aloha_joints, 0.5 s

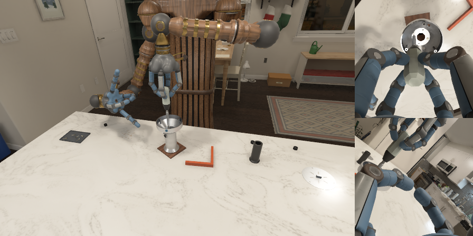R joints 88 23 -76 107 121 -71 18, 620 -210 1030, 33 91 23, 94 -34 0, 8, tips 0 -14 163, 146 0 158, 0 14 163, -144 0 160. L joints 23 94 -82 103 95 -96 -9, 621 -29 1076, 2 -2 -100, 0 100 -2, 27, tips 0 23 177, 22 -1 177, -2 -24 177, -24 2 177. Torso joints 288. Base. Camera 1384 189 1434, -83 -18 -53, -19 98 -5
[0.396, 1.645, -1.424, 1.798, 1.659, -1.676, -0.160, 0.14, 0.000, 0.023, 0.177, 0.022, -0.001, 0.177, -0.002, -0.024, 0.177, -0.024, 0.002, 0.177, 1.540, 0.393, -1.331, 1.868, 2.111, -1.235, 0.307, 0.04, 0.000, -0.014, 0.163, 0.146, 0.000, 0.158, 0.000, 0.014, 0.163, -0.144, 0.000, 0.160, 0.288, 0.000, 0.000, 0.000]

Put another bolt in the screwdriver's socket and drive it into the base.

[0.396, 1.647, -1.422, 1.799, 1.659, -1.676, -0.160, 0.06, 0.000, 0.002, 0.165, -0.006, 0.000, 0.160, -0.002, 0.008, 0.157, 0.007, 0.001, 0.158, 1.541, 0.393, -1.331, 1.869, 2.110, -1.235, 0.307, 0.04, 0.000, -0.014, 0.163, 0.146, 0.000, 0.158, 0.000, 0.014, 0.163, -0.146, 0.000, 0.157, 0.288, 0.000, 0.000, 0.000]
